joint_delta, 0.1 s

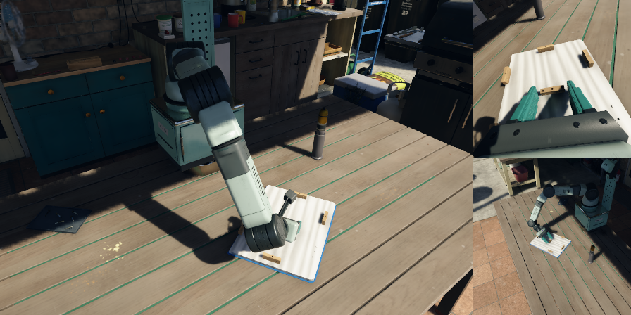R joints 22 79 18 76 22 69 32, 445 27 27, -41 71 -57, 87 50 0, 57. Camera 930 -479 697, -69 47 -55, 56 83 1

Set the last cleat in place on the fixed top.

R500500500500500500500460
